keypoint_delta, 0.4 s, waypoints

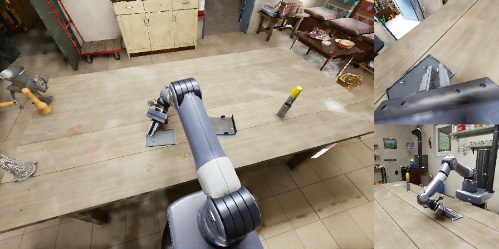R -188 667 474, -39 50 -77, -89 0 45, 14. Base. Camera 689, 0 78 62, 100 0 0

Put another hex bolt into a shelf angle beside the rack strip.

R500504500499501500499501500 B500500500
